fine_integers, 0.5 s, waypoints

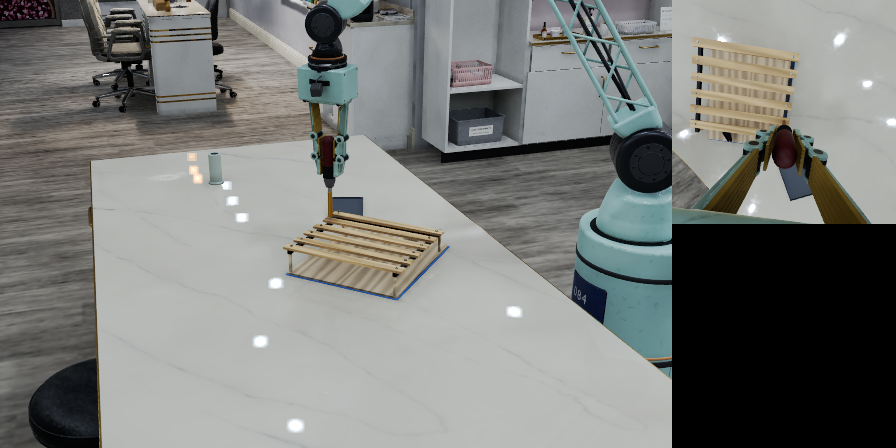R 642 -358 209, -2 -3 -100, 70 -71 1, 32. Base. Camera 1163 1365 786, -27 -88 -38, -95 30 -1
64156,-35778,20903,28872,11786,-448,3179,0,0,0

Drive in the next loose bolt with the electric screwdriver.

64241,-35717,20710,30836,5122,-446,1467,-3,-3,1
